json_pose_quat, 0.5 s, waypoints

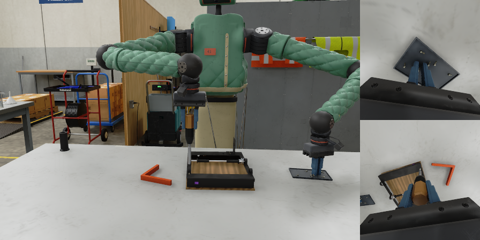R 857 -108 235, -3 0 -100, 0 -100 0, 31. L 701 401 15, 1 0 -100, 36 -93 0, 9. Camera 1870 -38 475, -97 -10 -21, -10 99 0
{"right": {"position": [0.857, -0.108, 0.235], "rotation": [0.001, 1.000, -0.001, -0.013], "gripper": 0.031}, "left": {"position": [0.701, 0.401, 0.015], "rotation": [0.000, -0.983, -0.181, -0.003], "gripper": 0.009}}

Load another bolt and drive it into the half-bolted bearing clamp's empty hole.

{"right": {"position": [0.857, -0.108, 0.236], "gripper": 0.021}, "left": {"position": [0.701, 0.400, 0.014], "rotation": [0.000, -0.983, -0.181, -0.002], "gripper": 0.000}}
